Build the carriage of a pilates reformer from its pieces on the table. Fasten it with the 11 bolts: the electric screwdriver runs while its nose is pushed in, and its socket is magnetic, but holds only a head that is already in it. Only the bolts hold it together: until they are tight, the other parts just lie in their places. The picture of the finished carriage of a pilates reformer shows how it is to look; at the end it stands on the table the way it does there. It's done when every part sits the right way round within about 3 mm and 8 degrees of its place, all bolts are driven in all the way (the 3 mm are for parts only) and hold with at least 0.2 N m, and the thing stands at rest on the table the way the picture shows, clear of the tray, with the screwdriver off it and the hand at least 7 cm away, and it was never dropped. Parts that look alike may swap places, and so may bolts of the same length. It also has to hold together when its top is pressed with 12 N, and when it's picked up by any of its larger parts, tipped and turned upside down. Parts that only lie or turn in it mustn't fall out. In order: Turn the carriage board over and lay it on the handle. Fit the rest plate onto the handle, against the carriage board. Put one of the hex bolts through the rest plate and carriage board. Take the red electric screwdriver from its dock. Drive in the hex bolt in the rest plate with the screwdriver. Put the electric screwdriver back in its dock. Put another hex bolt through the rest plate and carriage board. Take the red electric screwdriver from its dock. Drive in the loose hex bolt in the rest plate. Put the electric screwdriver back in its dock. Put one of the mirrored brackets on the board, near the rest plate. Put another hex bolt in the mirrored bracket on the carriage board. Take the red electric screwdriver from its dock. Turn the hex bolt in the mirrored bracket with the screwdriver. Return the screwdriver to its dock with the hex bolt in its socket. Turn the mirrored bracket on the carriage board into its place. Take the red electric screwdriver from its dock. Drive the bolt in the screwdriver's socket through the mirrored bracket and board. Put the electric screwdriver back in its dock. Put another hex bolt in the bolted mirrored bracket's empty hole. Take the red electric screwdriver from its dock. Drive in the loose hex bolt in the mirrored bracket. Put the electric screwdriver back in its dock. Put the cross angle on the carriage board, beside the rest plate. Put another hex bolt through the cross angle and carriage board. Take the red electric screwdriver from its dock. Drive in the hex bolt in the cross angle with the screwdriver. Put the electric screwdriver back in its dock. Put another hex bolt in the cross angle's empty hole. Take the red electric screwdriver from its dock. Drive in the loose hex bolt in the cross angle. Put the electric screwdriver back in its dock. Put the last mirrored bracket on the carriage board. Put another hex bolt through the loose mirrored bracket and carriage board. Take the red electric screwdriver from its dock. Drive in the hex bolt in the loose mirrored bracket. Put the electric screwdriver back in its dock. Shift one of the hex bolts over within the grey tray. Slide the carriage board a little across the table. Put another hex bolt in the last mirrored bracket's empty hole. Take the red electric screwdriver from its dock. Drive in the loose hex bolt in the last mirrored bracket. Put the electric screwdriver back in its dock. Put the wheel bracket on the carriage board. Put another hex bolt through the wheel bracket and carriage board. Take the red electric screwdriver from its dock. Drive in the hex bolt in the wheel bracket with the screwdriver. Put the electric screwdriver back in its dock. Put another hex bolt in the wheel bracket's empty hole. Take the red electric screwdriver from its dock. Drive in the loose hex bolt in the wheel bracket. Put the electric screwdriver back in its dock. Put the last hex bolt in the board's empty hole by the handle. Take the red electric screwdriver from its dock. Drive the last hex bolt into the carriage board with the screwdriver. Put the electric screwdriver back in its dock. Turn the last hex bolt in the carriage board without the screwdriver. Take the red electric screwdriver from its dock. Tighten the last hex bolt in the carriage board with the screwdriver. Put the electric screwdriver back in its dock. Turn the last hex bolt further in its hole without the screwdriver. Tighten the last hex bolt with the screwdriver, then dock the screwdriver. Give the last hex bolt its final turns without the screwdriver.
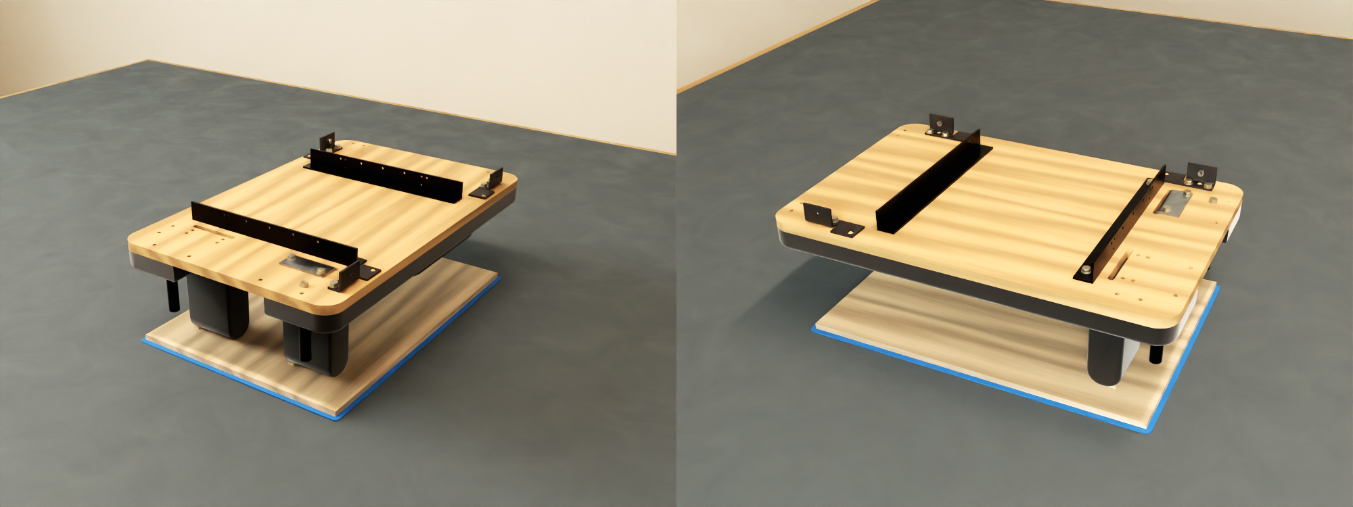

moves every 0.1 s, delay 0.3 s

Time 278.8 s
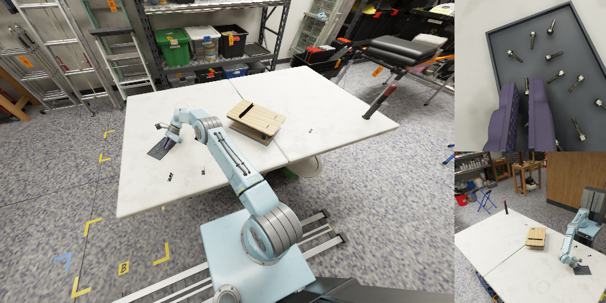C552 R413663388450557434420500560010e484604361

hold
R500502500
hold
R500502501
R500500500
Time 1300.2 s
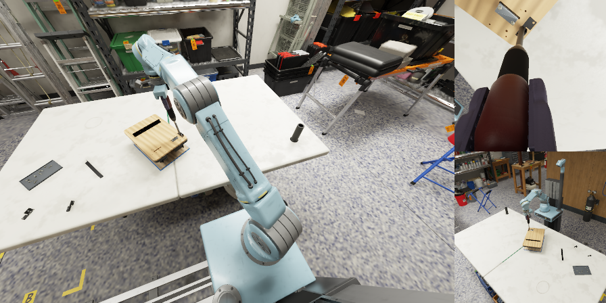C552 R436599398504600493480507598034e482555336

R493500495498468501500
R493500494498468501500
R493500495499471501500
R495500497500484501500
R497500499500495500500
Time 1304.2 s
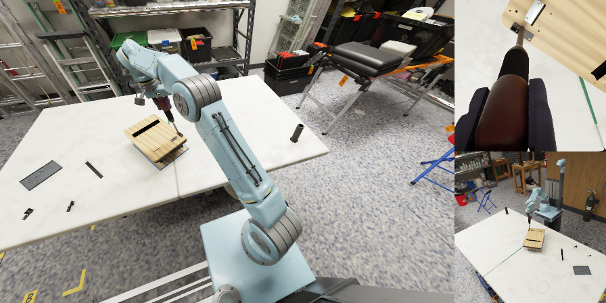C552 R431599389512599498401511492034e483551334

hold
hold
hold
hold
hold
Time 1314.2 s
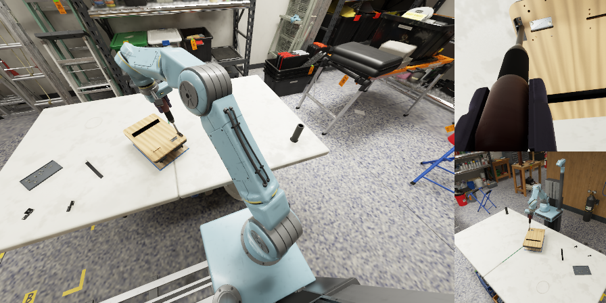C552 R433599385512599505432511427034e489544330

hold
hold
hold
hold
hold
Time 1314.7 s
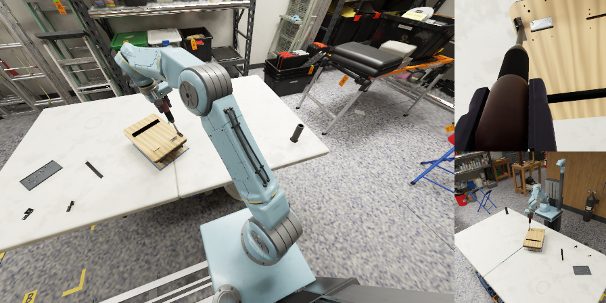C552 R433599385512599505432511427034e489544330

hold
hold
hold
hold
hold
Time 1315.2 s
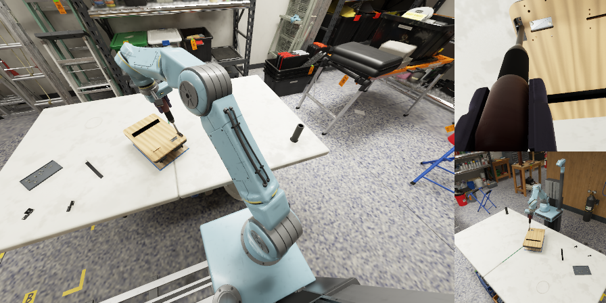C552 R433599385512599505432511427034e489544330

hold
hold
hold
hold
hold
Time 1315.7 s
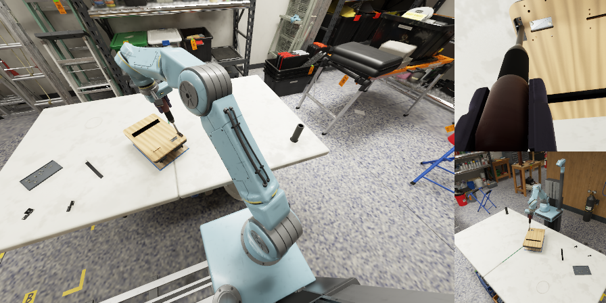C552 R433599385512599505432511427034e489544330

hold
hold
hold
hold
hold
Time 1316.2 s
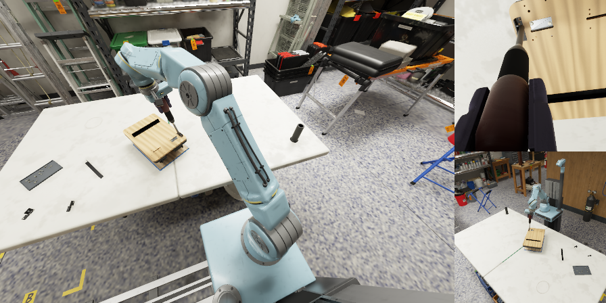C552 R433599385512599505432511427034e489544330

hold
hold
hold
hold
hold
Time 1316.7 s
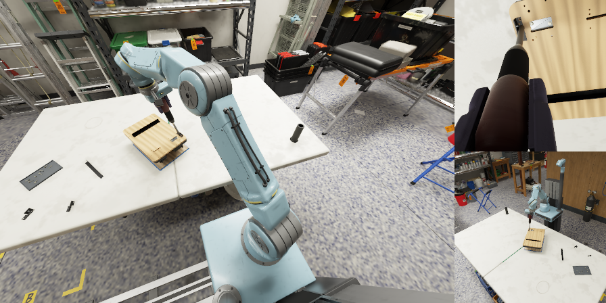C552 R433599385512599505432511427034e489544330

hold
hold
hold
hold
hold
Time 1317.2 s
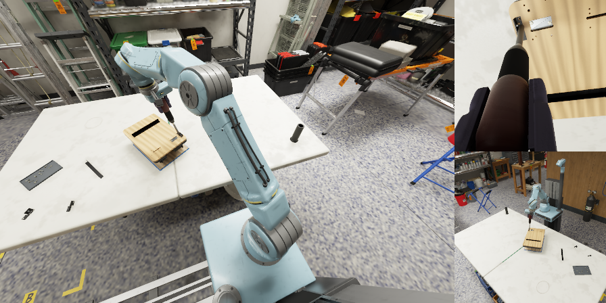C552 R433599385511599505432511427034e490544330

hold
hold
hold
hold
hold
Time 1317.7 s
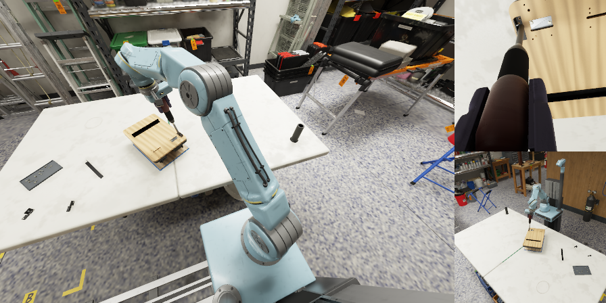C552 R433599385511599505432512427034e490544330

hold
hold
hold
hold
hold
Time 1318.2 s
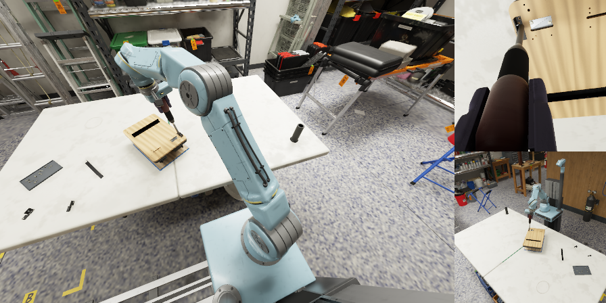C552 R433599385511599505432512427034e490544330

hold
hold
hold
hold
R499501499
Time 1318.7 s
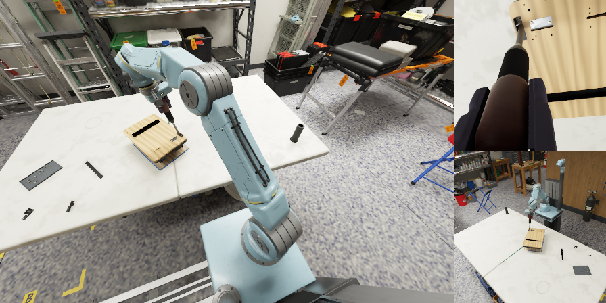C552 R433599385511599505432511427034e490544330

R499500499
hold
hold
hold
hold
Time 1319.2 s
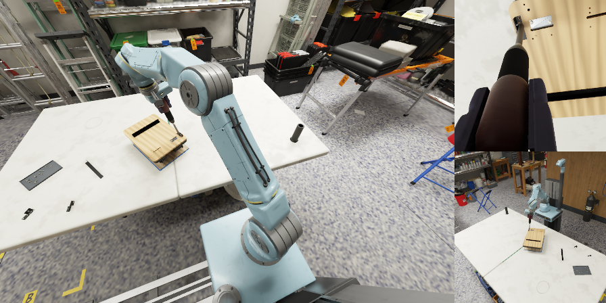C552 R433599385511599506432512427034e490544330

hold
hold
hold
hold
hold
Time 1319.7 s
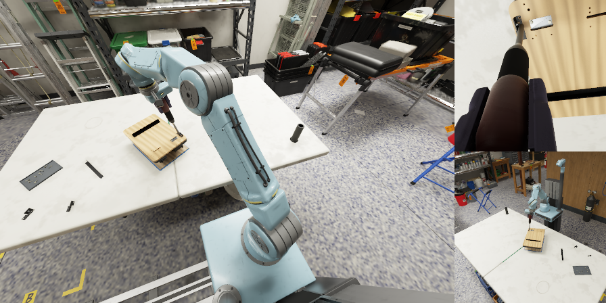C552 R433599385511599506432512427034e490544330

hold
hold
hold
hold
hold
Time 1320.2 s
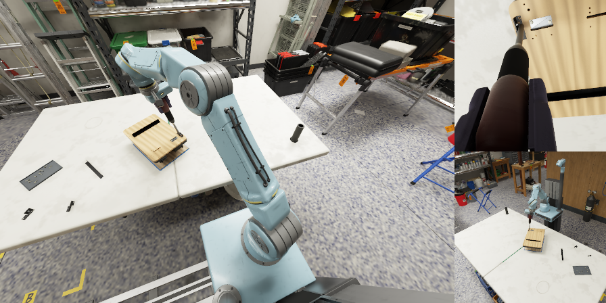C552 R433600385511599506432512427034e490544330

hold
hold
hold
hold
hold
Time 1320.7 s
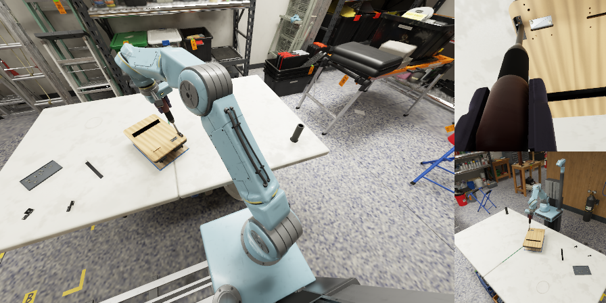C552 R433600385511599506432512427034e490544330

hold
hold
hold
hold
hold
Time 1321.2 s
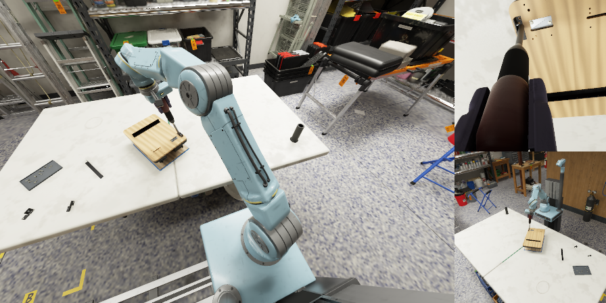C552 R433600385511599506432512427034e490544330

hold
hold
hold
hold
hold
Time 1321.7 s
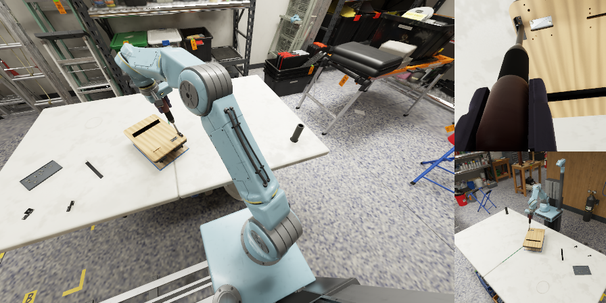C552 R433600385511599505432512427034e490544330

hold
hold
hold
hold
hold
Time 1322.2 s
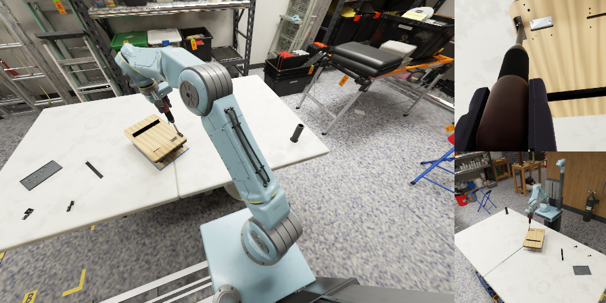C552 R433600385511599506432512427034e490544330

hold
hold
hold
hold
hold
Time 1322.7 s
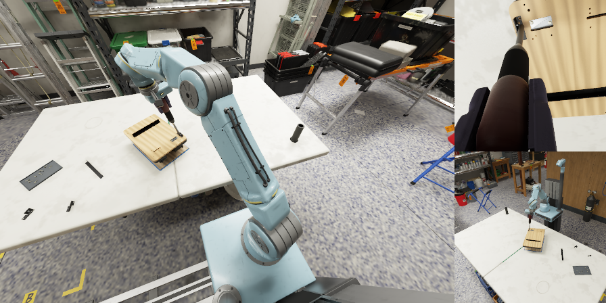C552 R433599385511599506432512427034e490544330

hold
hold
hold
hold
hold
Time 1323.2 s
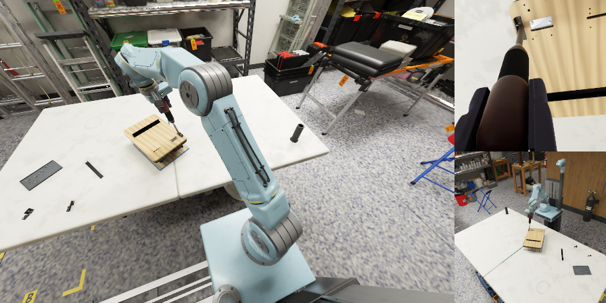C552 R433599385511599506432512427034e490544330

hold
hold
hold
hold
hold
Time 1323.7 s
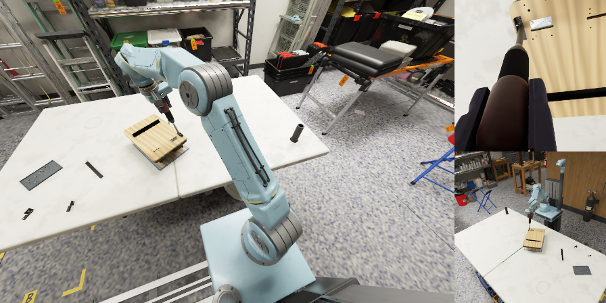C552 R433599385511599506432512427034e490544330

hold
hold
hold
hold
hold
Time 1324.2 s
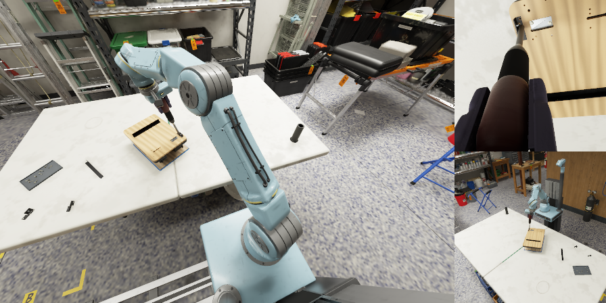C552 R433599385512599506432512427034e490544330

hold
hold
hold
hold
hold
